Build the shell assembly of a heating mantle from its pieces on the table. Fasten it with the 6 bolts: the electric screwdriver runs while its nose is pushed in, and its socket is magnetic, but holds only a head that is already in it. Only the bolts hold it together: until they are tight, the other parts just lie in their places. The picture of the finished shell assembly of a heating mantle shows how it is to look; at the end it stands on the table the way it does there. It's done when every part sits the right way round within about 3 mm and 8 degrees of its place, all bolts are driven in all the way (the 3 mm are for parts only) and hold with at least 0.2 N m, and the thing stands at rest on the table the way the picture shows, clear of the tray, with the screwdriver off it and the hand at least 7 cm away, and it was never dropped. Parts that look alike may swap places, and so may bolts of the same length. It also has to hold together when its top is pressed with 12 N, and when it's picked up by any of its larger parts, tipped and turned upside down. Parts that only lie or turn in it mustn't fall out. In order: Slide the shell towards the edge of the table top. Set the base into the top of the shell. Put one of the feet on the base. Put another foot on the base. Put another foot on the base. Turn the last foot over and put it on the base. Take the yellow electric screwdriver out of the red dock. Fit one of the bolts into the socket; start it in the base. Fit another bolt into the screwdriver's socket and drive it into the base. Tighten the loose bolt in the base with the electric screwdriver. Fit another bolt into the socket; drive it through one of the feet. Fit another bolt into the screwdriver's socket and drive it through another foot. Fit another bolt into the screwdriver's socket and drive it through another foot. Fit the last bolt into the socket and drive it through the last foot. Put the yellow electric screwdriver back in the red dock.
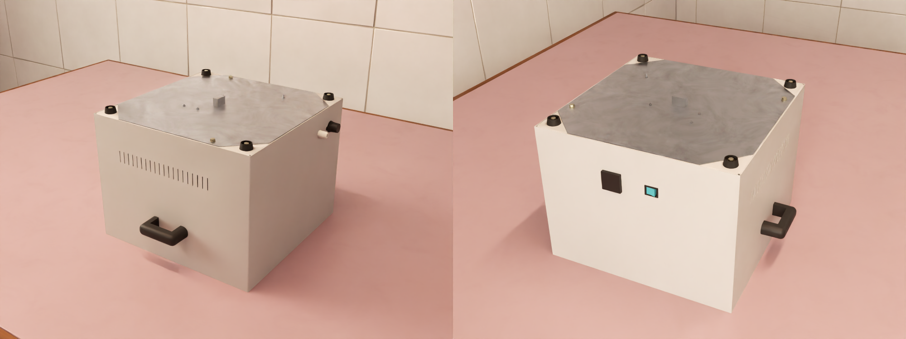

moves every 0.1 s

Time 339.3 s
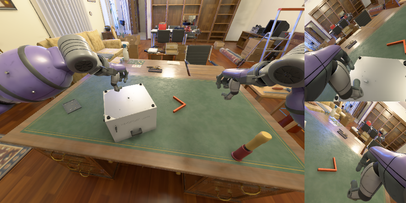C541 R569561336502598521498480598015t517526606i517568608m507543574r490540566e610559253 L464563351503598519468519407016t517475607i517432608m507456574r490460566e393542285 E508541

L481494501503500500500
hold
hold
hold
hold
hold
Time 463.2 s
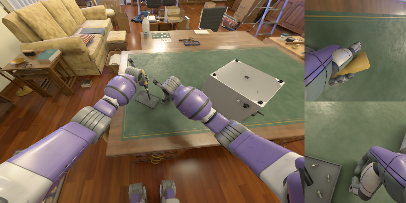C554 R518632347469595491563528572001t517535607i518559608m506543574r490541566e569588277 L494616391567530568550414488000t566404579i521466583m505471568r488469564e450577285 E495554

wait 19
L501502499
L501504498500499501500
L501506497501499501500
L502507497
L502509498
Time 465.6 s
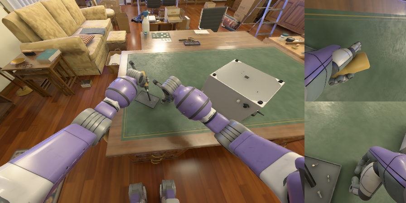C554 R518632347469595491563528572001t517535607i518559608m506543574r490541566e569588277 L495618390566529569551415487000t566404579i521466583m505471568r488469564e451578284 E495554

L502508499
L500506499
L499504500
L499503500
L501501499500500501500r500500497
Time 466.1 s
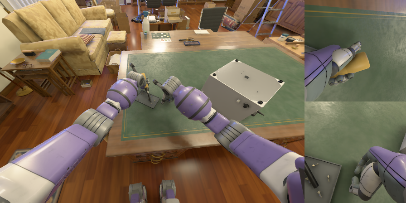C554 R518632347469595491563528572001t517535607i518559608m506543574r490541566e569588277 L495622390566529569551415487000t565404579i521466583m505471568r488469563e452578284 E495554

L501500498
L501500497
Lm500499495r500499496
L500500498
hold
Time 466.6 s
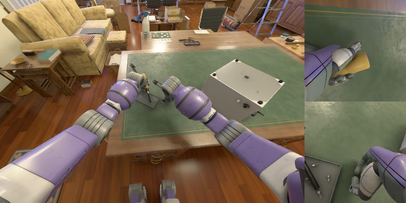C554 R518632347469595491563528572001t517535607i518559608m506543574r490541566e569588277 L495622389566530569551415487000t565404579i521466583m505471567r488469563e452579283 E495554

Li501500493
hold
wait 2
Le526510488
hold
hold
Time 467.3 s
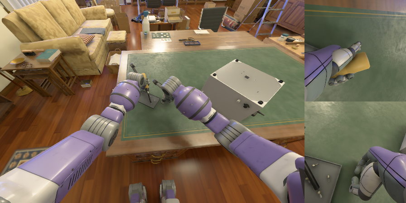C554 R518632347469595491563528572001t517535607i518559608m506543574r490541566e569588277 L496622388566529569551415487000t565404579i521466582m505471567r488469563e458582280 E495554

Lm501499495
hold
hold
Lm500499495
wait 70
L501499499
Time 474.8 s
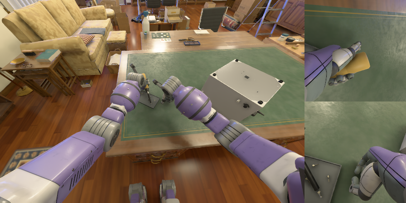C554 R518632347469595491563528572001t517535607i518559608m506543574r490541566e569588277 L495622389566529569551415487000t565404579i521467582m505472567r488469562e458582280 E495554

L501499498e495501498
L501500497
L500500497e493501498
L502500495
L502500494500500500500e493504496
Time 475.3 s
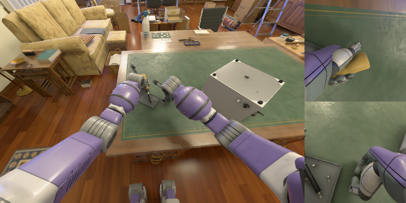C554 R518632347469595491563528572001t517535607i518559608m506543574r490541566e569588277 L496621387566529569551415487000t565404579i521467582m505472567r488469562e456583279 E495554

L502500493
L502500494e493503496
L503500495
L502500496e493501498
L502500495r500499497
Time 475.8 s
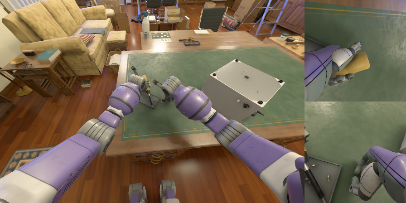C554 R518632347469595491563528572001t517535607i518559608m506543574r490541566e569588277 L497622384566529569551415487000t565404579i521467582m505472567r488469562e453584278 E495554

L501499496m500499495e494501498
L501500496
L501499498
L501500497
L501499498
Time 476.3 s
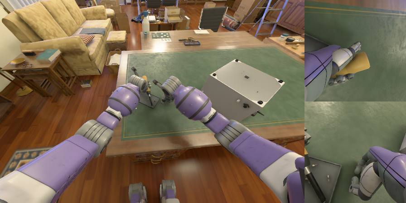C554 R518632347469595491563528572001t517535607i518559608m506543574r490541566e569588277 L498622382566529569551415487000t565404579i521467582m505472566r488469562e451585277 E495554

hold
hold
hold
hold
hold
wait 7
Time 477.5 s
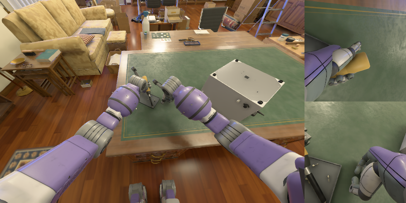C554 R518632347469595491563528572001t517535607i518559608m506543574r490541566e569588277 L498622382566529569551415487000t565404579i521467582m505472566r488469562e451585277 E495554

hold
hold
hold
hold
hold
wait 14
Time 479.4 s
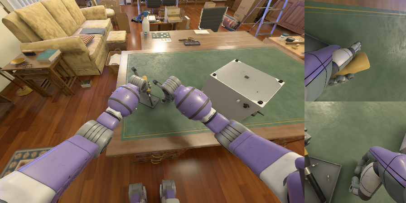C554 R518632347469595491563528572001t517535607i518559608m506543574r490541566e569588277 L498622382566529569551415487000t565404579i521467582m505472566r488469562e451585277 E495554

hold
hold
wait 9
L500500500500500499500
L500499500501502495500
L501498499502504493500
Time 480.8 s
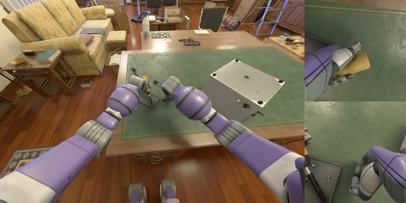C554 R518632347469595491563528572001t517535607i518559608m506543574r490541566e569588277 L498621382568527569548414486000t565404579i521467582m505472566r488469562e451585276 E495554

L500497498502502495500
L500498498501501497500
L502499499501503495500
L502498499502504493500
L500499498501502495500
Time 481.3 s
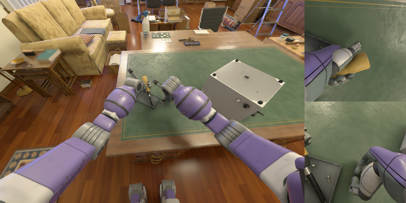C554 R518632347469595491563528572001t517535607i518559608m506543574r490541566e569588277 L499620382574517565538410481000t565404579i521467582m505472566r488469562e448586275 E495554

L500498498501501497500
L501499499501503494500
L501499500501503493500
L500499498501502495500
L500499497
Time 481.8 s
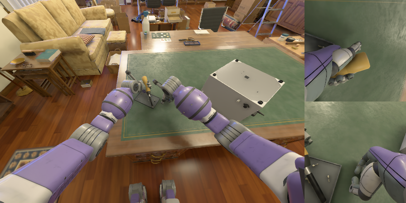C554 R518632347469595491563528572001t517535607i518559608m506543574r490541566e569588277 L499619381578508563529407477000t566404579i521467582m505472566r488469562e447587274 E495554

hold
hold
hold
hold
hold
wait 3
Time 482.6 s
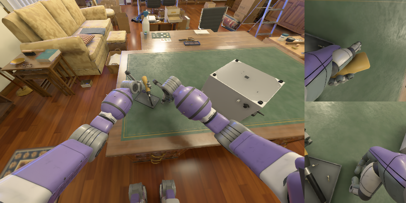C554 R518632347469595491563528572001t517535607i518559608m506543574r490541566e569588277 L499619381578508562528407476000t566404579i521467582m505472566r488469562e446587274 E495554

hold
hold
hold
hold
hold
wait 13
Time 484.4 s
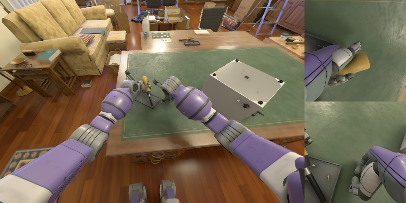C554 R518632347469595491563528572001t517535607i518559608m506543574r490541566e569588277 L499619381578508562528407476000t566404579i521467582m505472566r488469562e446587274 E495554

hold
hold
hold
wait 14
L501502499499501499500
L500499499501503494500e494498501
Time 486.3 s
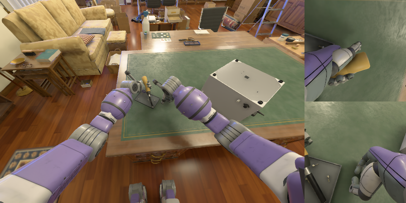C554 R518632347469595491563528572001t517535607i518559608m506543574r490541566e569588277 L500619381579506561526406476000t566404579i521467582m505472566r488469562e446587274 E495554

L500499499501503493500
L499500498
L500500498500501497500
L501499499501503494500
L500499499501503493500
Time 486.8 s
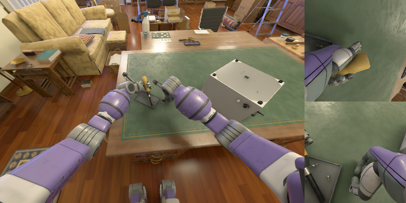C554 R518632347469595491563528572001t517535607i518559608m506543574r490541566e569588277 L500618381582496557514405473000t566404579i521467582m505472566r488469562e444587275 E495554

L499499497501501496500
L500499497501501497500
L501499499501503494500
L501499500501503493500
L500499498
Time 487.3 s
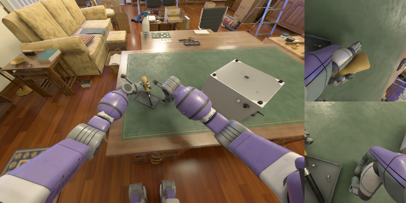C554 R518632347469595491563528572001t517535607i518559608m506543574r490541566e569588277 L500617380583487554504405470000t565404579i521467582m505472566r488470562e445587275 E495554

L500499498500500499500
hold
L501501499
hold
hold
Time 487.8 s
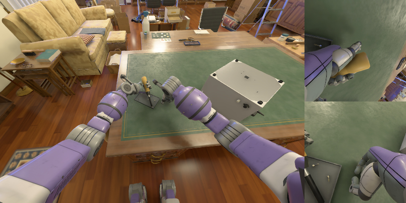C554 R518632347469595491563528572001t517535607i518559608m506543574r490541566e569588277 L500617380583486553504405469000t566404579i521467582m505472566r488470562e444587274 E495554

hold
hold
hold
hold
hold
hold
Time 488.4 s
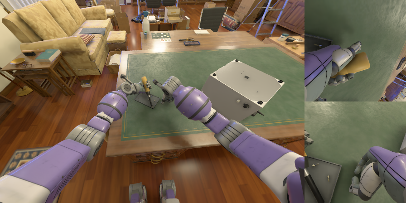C554 R518632347469595491563528572001t517535607i518559608m506543574r490541566e569588277 L500617380583486553504405469000t566404579i521467582m505472566r488470562e444587274 E495554

hold
hold
Lr500499497
Lm500499495
hold
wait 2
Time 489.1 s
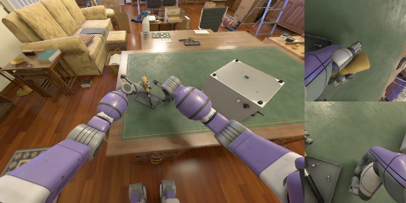C554 R518632347469595491563528572001t517535607i518559608m506543574r490541566e569588277 L500617380583486553504405469000t566404579i521467582m505472566r488470562e444587274 E495554

hold
hold
hold
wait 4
Lr500499497
hold
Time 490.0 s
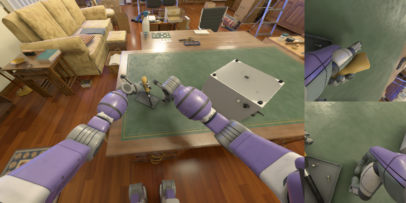C554 R518632347469595491563528572001t517535607i518559608m506543574r490541566e569588277 L500617380584486553504405469000t566404579i521467582m505472566r488470562e444587274 E495554

hold
Li501500493
hold
hold
hold
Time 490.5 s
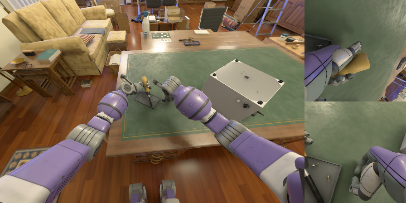C554 R518632347469595491563528572001t517535607i518559608m506543574r490541566e569588277 L500617380583486553504405469000t566404579i521467582m505472566r488470562e444587274 E495554

Lr500499497
hold
hold
Lm500499495
hold
hold
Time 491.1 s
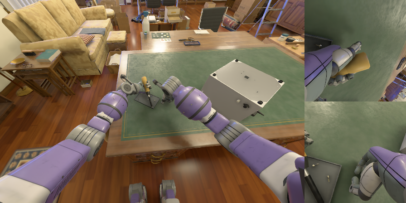C554 R518632347469595491563528572001t517535607i518559608m506543574r490541566e569588277 L500617380583486553504405469000t566404579i521467582m505472566r488470562e444587274 E495554

hold
Lr500499497
hold
hold
hold
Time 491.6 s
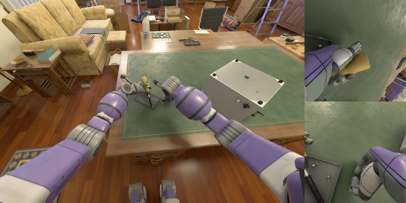C554 R518632347469595491563528572001t517535607i518559608m506543574r490541566e569588277 L500617380583486553504405469000t566404579i521467582m505472565r488470561e444587274 E495554

Li501500493
hold
hold
hold
L501501500499499501500r500499497
L501503502497497505500
